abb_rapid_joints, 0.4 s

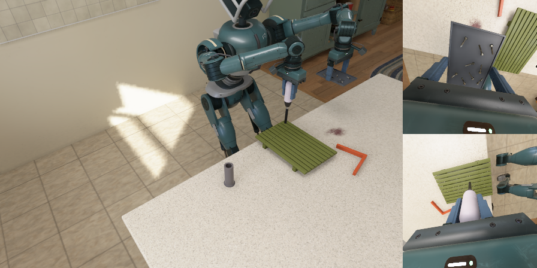R joints 111 30 -88 86 -73 103 -32, 480 -129 301, 0 0 -100, -100 0 0, 33. L joints 115 36 -98 90 -70 97 -127, 482 171 281, 0 -1 -100, 0 -100 1, 96. Torso joints 323. Base. Camera 1205 -976 1010, -67 38 -64, 56 83 -9
T_ROB_R: MoveAbsJ [110.7,30.0,-88.5,86.0,-72.7,103.0,-31.9], vmax, fine, tool0;
T_ROB_R: g_MoveTo 33.2;
T_ROB_L: MoveAbsJ [115.0,36.5,-98.1,89.5,-69.8,97.0,-126.9], vmax, fine, tool0;
T_ROB_L: g_MoveTo 95.8;
Set_torso [322.9];
Set_base [0.0,0.0,0.0];

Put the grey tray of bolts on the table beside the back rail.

T_ROB_R: MoveAbsJ [110.8,30.1,-88.4,86.1,-72.7,103.0,-31.9], vmax, fine, tool0;
T_ROB_R: g_MoveTo 0.0;
T_ROB_L: MoveAbsJ [115.2,36.4,-97.9,89.4,-69.7,97.2,-126.8], vmax, fine, tool0;
T_ROB_L: g_MoveTo 85.8;
Set_base [0.6,13.8,0.0];
